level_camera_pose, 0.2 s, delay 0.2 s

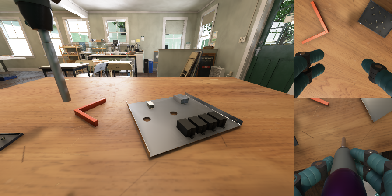R -128 -69 151, 0 100 1, 98 0 -18, 20, tips 0 -19 145, 12 18 146, -12 18 147. L -329 -71 308, 0 100 0, -87 0 -50, 54, tips 0 36 146, 12 -35 147, -12 -35 147. Base. Head 0 24. Camera 220, 0 41 91, 100 0 0
R468483288500600501598500482020t500500500i500500500m500500500 L418482327500600500413500450054t500500500i500500500m500500500 B500500500 E500500

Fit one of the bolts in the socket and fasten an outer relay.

R468483288500600501598500482005t500531484i500478490m500473487 B500471500
